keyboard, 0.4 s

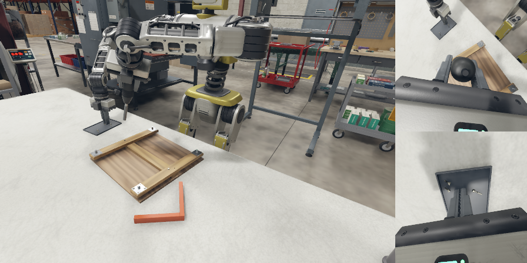R -434 466 913, 0 100 0, 92 0 -38, 2. L -215 199 654, -28 75 60, 96 25 13, 36. Base. Camera 481, 2 48 88, 100 -4 0

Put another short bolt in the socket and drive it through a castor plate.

R> d1 r19 s1 e2 x1 L> x10
